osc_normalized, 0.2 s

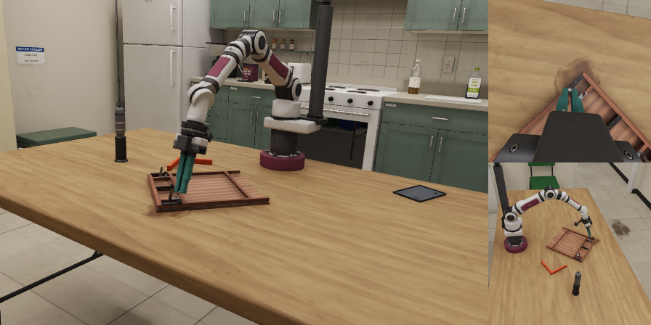R 579 1 59, 32 1 -95, 5 -100 0, 6. Camera 1334 661 406, -82 -51 -26, -54 84 5

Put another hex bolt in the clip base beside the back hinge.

[-0.001, 0.001, -0.005, 0.000, 0.000, 0.000, 1.00]
